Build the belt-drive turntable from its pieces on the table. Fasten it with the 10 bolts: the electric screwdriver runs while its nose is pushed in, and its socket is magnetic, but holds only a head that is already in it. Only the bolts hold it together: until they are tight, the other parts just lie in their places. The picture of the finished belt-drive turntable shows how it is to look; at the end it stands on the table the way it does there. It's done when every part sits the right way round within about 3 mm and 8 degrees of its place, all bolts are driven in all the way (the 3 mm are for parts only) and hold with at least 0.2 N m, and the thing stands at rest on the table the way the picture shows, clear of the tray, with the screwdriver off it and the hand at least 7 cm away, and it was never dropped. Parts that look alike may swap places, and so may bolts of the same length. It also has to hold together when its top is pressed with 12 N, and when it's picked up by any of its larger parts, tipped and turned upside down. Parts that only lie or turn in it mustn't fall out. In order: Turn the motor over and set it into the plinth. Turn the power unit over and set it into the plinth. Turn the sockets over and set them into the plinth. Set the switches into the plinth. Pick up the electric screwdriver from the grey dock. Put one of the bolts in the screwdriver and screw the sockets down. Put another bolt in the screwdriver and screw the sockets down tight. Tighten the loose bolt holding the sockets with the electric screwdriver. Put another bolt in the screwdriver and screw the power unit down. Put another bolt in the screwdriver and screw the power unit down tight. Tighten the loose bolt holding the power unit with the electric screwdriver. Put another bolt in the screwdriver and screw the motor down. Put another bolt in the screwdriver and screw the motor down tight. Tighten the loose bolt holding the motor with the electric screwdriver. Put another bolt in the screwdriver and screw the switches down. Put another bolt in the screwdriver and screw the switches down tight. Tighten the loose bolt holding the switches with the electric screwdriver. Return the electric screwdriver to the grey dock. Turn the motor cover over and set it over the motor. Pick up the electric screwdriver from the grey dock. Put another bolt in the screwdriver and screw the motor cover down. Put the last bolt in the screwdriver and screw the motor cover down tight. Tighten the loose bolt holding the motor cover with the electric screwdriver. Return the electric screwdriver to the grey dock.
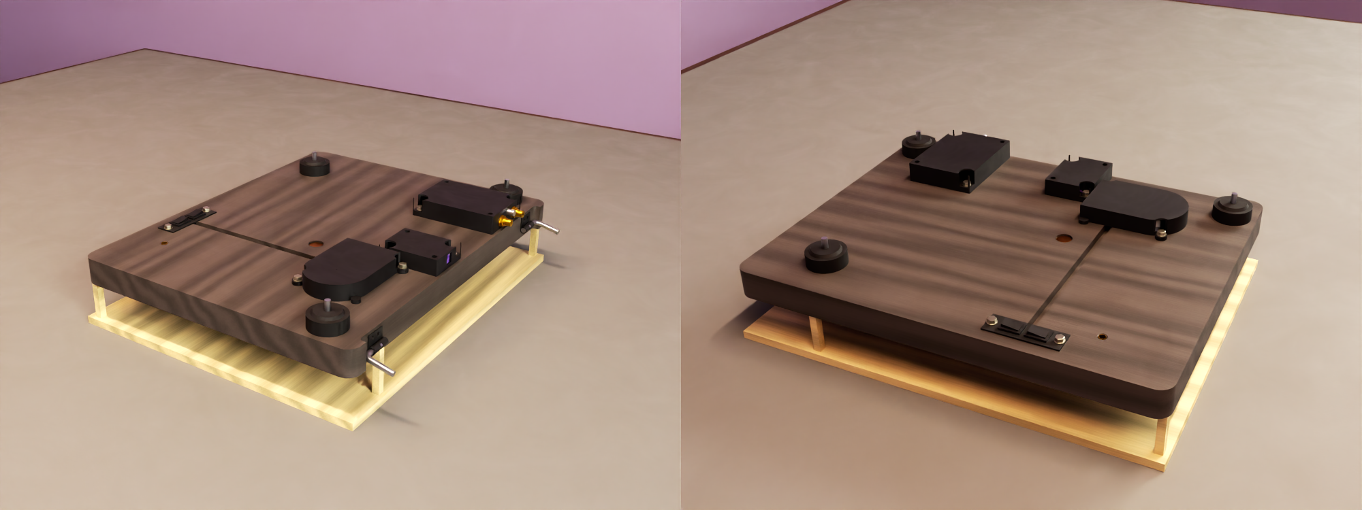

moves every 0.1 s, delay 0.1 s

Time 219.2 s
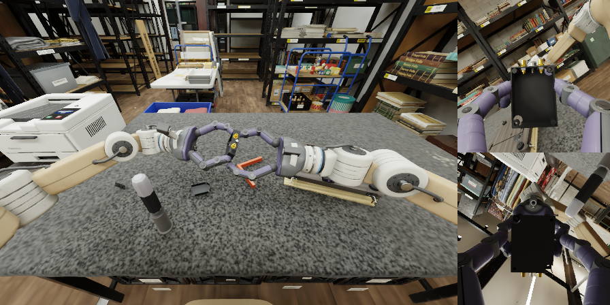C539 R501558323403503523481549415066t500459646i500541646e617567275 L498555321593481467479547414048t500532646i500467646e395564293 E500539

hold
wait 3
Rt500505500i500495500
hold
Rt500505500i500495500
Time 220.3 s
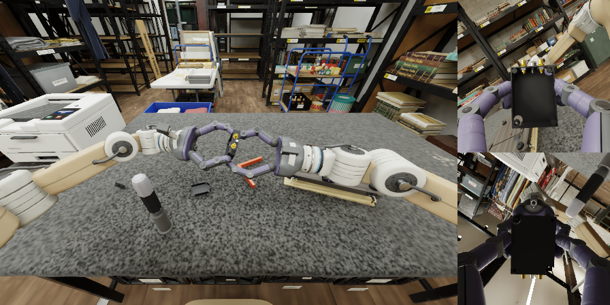C539 R500558324403503524481549415052t500465646i500534646e616567276 L498555321592481467479547414048t500532646i500467646e395564293 E500539

Rt500504499i500496499
Rt500509499i500491499
Rt500510498i500489498
Ri500489498
Ri500488498
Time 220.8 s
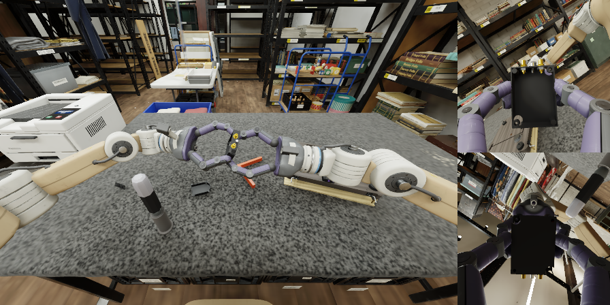C539 R500558324403503524481549415050t500466646i500533646e616567276 L498555321592481467479547414048t500532646i500467646e395564293 E500539

hold
hold
Rt500509499
hold
Ri500489498
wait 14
Rt500515496i500480495
Rt500522493i500470490
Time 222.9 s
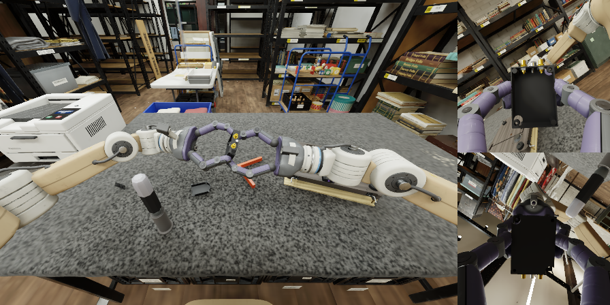C539 R500558324403503524481549415050t500466646i500533646e616567276 L498555321593481467479547414048t500532646i500467646e395564293 E500539

Rt500524493i500468489
Ri500467489
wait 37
Lt500480494i500529491
Lt500491498i500513498
Lt500501500i500499500
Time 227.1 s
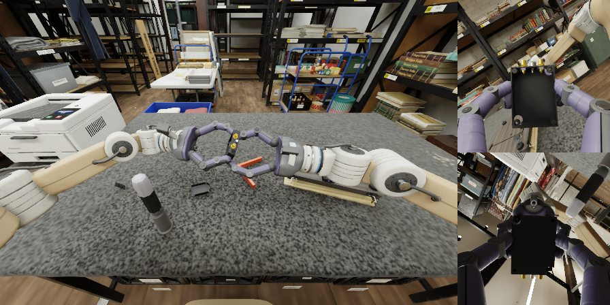C539 R500558324403503523481549415048t500467646i500532646e616567276 L498555321592481467479547414048t500532646i500467646e395564293 E500539

Lt500503500i500497500
Lt500504500i500495500
Lt500509500i500491500
Li500493500
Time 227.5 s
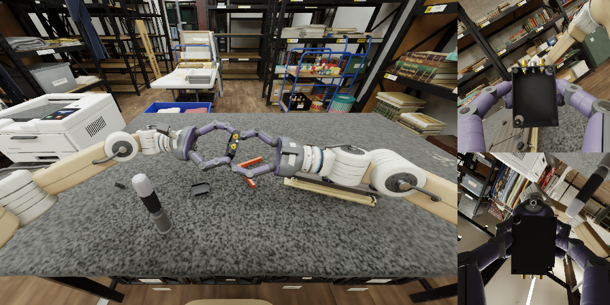C539 R500558324403503523481549415048t500467646i500532646e616567276 L498554321593481467479547414057t500537646i500463647e395564293 E500539

Lt500505500
Lt500501500
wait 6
L498499499
L495500500
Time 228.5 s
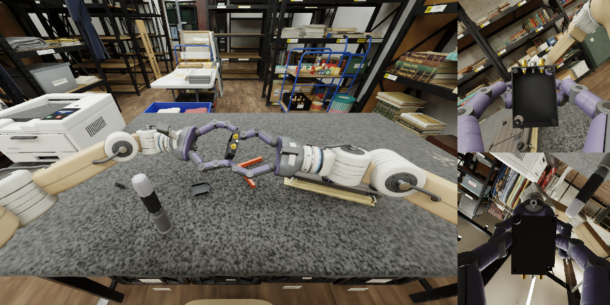C539 R500558324403503523481549415048t500467646i500532646e616567276 L498554321592481467479547414069t500543646i500458647e395564293 E500539

L491500502
L486501503
L480502505
L473504508
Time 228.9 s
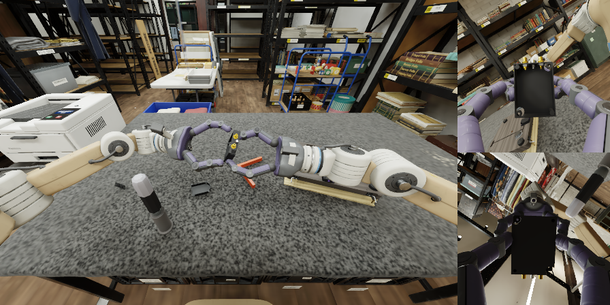C539 R500558324403503523481549415048t500467646i500532646e616567276 L493555322593481467479547414069t500543646i500458647e393564292 E500539

L472504510
L478503507
L486501504
L494499501
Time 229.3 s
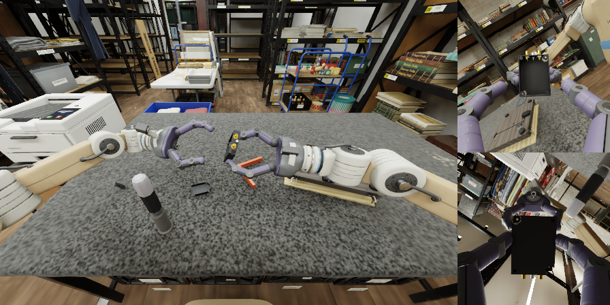C539 R500558324403503523481549415048t500467646i500532646e616567276 L483557326593481467479547414069t500543646i500458647e390562290 E500539

Ri500467488
L500499498
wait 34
E489499
E464497
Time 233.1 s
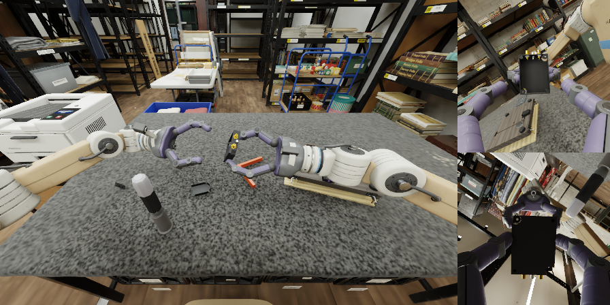C539 R500558324403503523481549415048t500467646i500532646e616567276 L481558327593481467479547414069t500543646i500458647e389562290 E500539

E430495
E399492
E377491
R500499499 E372490
